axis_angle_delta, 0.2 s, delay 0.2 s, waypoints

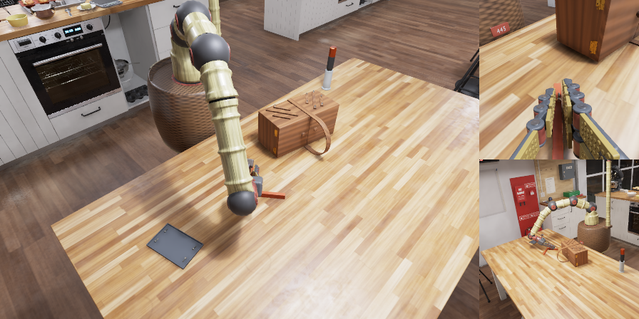R 520 -118 800, -56 69 -46, 78 63 0, 10. Base. Camera 1090 -685 1587, -55 49 -67, 68 73 -2

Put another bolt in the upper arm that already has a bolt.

position: 0.0 -0.1 -0.4; rotation: 0.76 0.65 0.00 8.7
base: 0.0 -0.1 0.0
